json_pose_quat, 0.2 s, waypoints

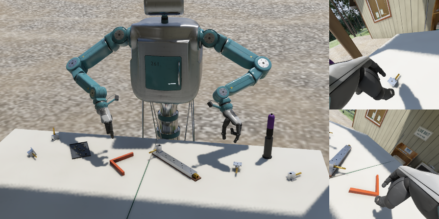R 448 -205 891, 4 21 -98, 94 33 11, 19, tips 15 23 124, 15 70 125, 7 44 74. L 428 374 901, 33 -15 -93, -47 -88 -2, 27, tips 15 -18 125, 15 -76 125, 6 -44 74. Base. Camera 2077 370 1841, -89 -17 -43, -17 98 -2
{"right": {"position": [0.448, -0.205, 0.891], "rotation": [0.043, -0.568, -0.816, -0.099], "gripper": 0.019, "thumb": [0.015, 0.023, 0.124], "index": [0.015, 0.070, 0.125], "middle": [0.007, 0.044, 0.074]}, "left": {"position": [0.428, 0.374, 0.901], "rotation": [0.034, 0.953, -0.241, 0.181], "gripper": 0.027, "thumb": [0.015, -0.018, 0.125], "index": [0.015, -0.076, 0.125], "middle": [0.006, -0.044, 0.074]}, "base": [0.000, 0.000, 0.000]}

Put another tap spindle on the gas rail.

{"right": {"position": [0.452, -0.252, 0.901], "rotation": [-0.034, -0.616, -0.782, -0.087], "thumb": [0.016, 0.024, 0.124]}, "left": {"position": [0.440, 0.393, 0.857], "rotation": [0.025, 0.962, -0.142, 0.234], "gripper": 0.034, "thumb": [0.015, -0.013, 0.124], "index": [0.015, -0.081, 0.125]}}
